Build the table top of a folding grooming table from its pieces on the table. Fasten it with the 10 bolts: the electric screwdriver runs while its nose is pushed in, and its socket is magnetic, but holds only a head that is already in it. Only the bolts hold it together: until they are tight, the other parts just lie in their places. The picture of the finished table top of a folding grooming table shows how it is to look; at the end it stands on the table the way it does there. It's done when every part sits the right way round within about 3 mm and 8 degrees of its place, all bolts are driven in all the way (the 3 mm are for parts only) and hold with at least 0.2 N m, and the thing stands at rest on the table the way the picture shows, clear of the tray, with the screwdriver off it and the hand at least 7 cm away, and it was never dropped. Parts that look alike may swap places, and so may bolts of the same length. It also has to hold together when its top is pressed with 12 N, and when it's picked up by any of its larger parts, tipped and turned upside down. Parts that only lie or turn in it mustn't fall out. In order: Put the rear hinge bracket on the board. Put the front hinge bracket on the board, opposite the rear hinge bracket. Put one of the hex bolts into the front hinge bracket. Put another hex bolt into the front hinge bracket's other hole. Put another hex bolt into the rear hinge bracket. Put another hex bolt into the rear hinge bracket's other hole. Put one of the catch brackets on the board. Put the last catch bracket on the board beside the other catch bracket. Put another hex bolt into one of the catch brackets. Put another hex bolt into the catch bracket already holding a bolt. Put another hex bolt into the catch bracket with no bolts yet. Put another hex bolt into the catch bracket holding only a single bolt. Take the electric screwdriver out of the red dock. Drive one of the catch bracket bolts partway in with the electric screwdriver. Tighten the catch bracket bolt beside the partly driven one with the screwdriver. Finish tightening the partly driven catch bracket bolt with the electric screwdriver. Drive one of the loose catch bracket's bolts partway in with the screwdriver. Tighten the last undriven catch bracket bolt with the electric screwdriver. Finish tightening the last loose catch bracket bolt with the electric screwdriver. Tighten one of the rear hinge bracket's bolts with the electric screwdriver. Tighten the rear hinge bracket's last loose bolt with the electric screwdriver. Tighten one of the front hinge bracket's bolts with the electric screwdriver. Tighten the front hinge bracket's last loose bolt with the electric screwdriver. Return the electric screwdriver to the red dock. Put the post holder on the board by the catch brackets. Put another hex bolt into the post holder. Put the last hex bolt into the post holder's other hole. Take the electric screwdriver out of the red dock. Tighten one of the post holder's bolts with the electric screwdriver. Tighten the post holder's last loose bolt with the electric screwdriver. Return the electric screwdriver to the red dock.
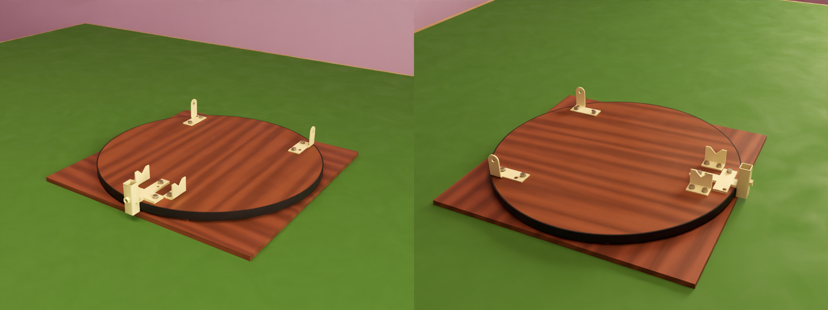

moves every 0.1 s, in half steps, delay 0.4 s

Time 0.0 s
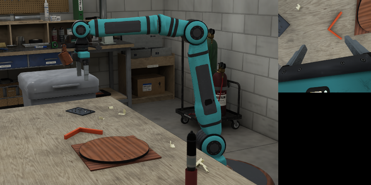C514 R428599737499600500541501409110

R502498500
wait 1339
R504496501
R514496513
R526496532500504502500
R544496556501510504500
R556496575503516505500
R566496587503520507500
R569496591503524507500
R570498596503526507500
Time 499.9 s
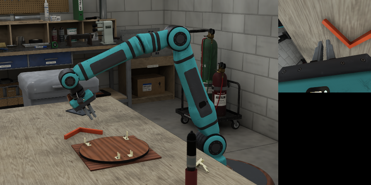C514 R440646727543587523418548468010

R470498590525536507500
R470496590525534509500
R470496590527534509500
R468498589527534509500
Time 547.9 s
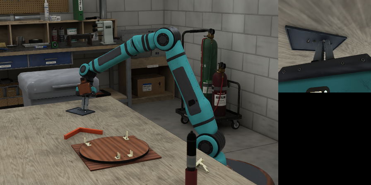C514 R416662818493587452599500486006

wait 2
R502498498500500500504
hold
R502496498
R502484500491504502500
R500472500483508505500
R500468500474512507500
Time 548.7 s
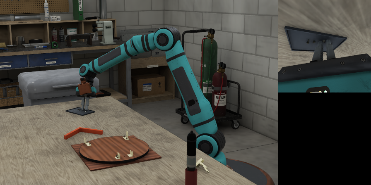C514 R416662818493587451599499486011

R500470500470512506500
R500480500477508504500
hold
R502496498
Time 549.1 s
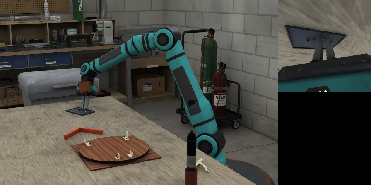C514 R416660818490583446598500482010

hold
hold
hold
hold
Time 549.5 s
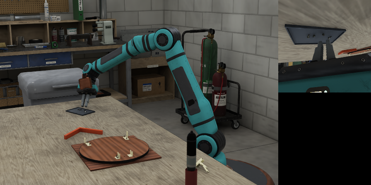C514 R416657818486576436598499478010

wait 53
R502498498498500502500
R502502498489500504500
R504508501476500505500
R504512503468500506500
R503514505466500507500
R502512502470498508500
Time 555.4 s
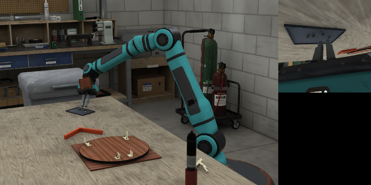C514 R416657818486576436598500478010

R504512501476498507500
R504508499485500503500
hold
hold
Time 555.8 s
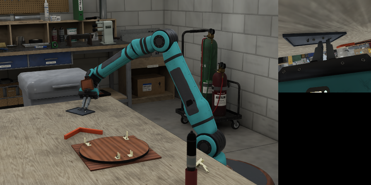C514 R416659818483563424598499478010

R502498500500500500496
hold
hold
R502496498500500500497
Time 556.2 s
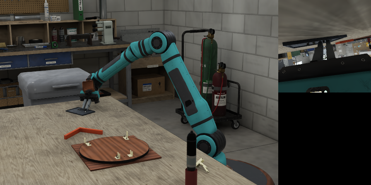C514 R417661818482553417598500478010

hold
hold
hold
hold
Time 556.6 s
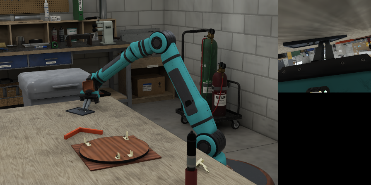C514 R417662818482553417598499478006

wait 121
R503486496
R504464491502500498500
R509444473505500495500
R518432453508502489500
R527438428511504486500
R535452407513506484500
R540470392515506485500
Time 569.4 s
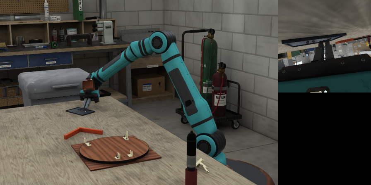C514 R417659818482554417598499478006

R543484388518506483500
R545492389518506481500
R545496389518508481500
R547496389518508481500
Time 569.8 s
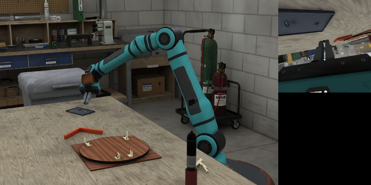C514 R421649806485560421597493476006

R547498389518510481500
R546498391518510481500
R547498389518510481500
R545496389520510482500
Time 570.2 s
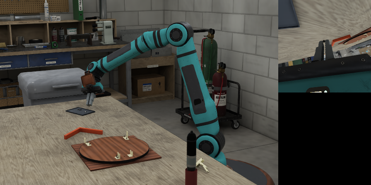C514 R428647785489570430594484470006

R545496389520510482500
R543498388520510482500
R544498384520512484500
R546500385522512484500
